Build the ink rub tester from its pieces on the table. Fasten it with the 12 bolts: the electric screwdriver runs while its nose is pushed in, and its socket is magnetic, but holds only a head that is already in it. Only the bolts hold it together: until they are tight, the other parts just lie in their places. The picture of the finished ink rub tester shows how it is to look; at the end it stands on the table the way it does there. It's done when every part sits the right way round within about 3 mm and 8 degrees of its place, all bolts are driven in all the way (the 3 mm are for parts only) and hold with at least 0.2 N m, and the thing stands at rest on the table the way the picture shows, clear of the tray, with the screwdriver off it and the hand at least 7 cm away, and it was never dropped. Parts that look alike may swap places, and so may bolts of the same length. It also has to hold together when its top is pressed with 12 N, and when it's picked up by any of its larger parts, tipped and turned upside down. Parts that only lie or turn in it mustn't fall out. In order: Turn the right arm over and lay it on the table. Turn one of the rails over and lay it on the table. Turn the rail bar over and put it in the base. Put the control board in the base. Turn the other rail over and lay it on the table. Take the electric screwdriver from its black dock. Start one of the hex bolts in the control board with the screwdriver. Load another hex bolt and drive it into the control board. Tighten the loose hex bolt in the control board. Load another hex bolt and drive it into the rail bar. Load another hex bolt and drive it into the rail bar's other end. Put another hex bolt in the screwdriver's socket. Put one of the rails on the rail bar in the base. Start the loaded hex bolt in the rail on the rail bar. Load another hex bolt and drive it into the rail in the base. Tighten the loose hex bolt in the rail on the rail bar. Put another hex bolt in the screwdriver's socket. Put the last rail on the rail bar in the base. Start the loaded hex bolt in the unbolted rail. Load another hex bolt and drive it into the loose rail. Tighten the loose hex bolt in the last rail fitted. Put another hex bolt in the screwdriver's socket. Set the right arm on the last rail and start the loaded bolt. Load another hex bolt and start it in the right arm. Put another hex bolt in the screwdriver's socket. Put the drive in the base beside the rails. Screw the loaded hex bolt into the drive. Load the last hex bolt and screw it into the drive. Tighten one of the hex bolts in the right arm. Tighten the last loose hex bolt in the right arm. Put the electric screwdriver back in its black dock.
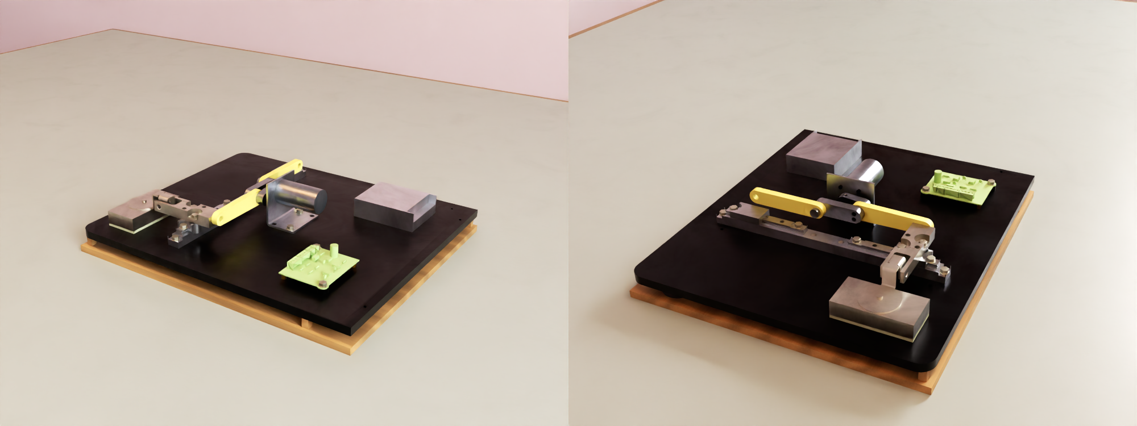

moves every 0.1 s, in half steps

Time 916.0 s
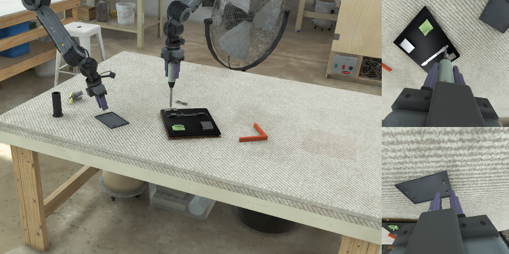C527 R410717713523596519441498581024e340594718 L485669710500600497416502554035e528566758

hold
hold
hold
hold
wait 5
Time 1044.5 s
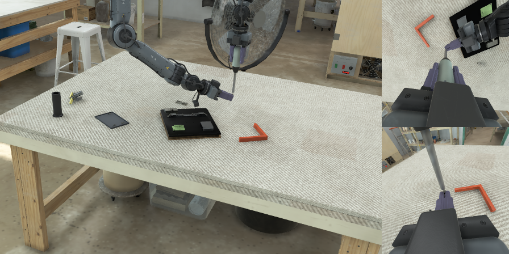C527 R559692706588539526527501404002e437616670 L555647708500600498407501537034e563548773

R501490497499502498500
R502494499
R500498504
hold
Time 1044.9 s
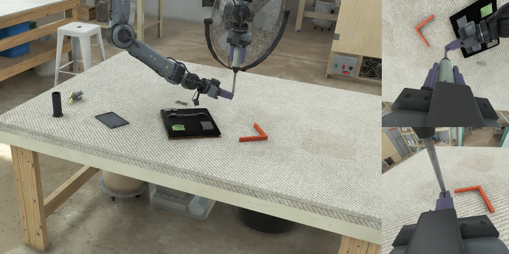C527 R559690706589538525527501404002e436616670 L555647708501600498407501537034e564548773

R499500503
R497500499
hold
R499498498500496500500e508494488
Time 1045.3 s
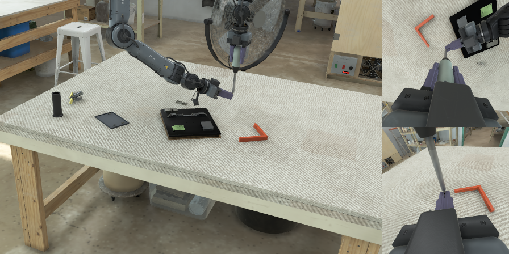C527 R559690707589538525527501404002e436616670 L555647708500600498407501537034e564548773

R503496501500488500500
R504496500500488500500
R503498501502504499500 L500498500
R499498503502520499500
